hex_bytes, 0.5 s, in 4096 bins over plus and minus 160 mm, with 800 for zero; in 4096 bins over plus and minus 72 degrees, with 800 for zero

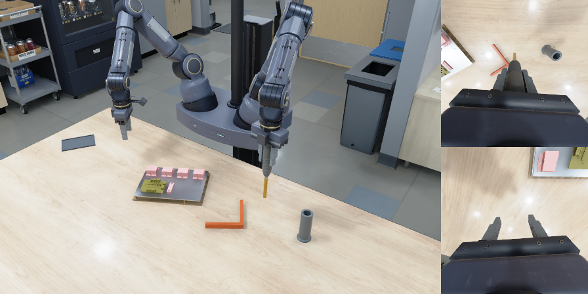R -398 856 1437, 0 100 1, -4 1 -100, 60. L 137 752 1080, -3 100 -1, 76 1 -65, 31. Base. Camera 1007, -1 54 84, 100 2 0

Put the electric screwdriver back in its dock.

80080080080080080074981CD5060A7F0801782FFF800800800
